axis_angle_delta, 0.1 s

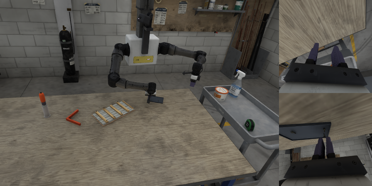R 400 -17 51, -55 17 -82, -29 -96 0, 8. L 465 371 169, 0 0 -100, -73 68 0, 39. Base. Camera 1700 -562 969, -80 27 -54, 28 96 6

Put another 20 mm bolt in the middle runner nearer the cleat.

right position: -0.1 -0.1 -0.8; gripper: 0.9
base: 0.0 0.0 0.0
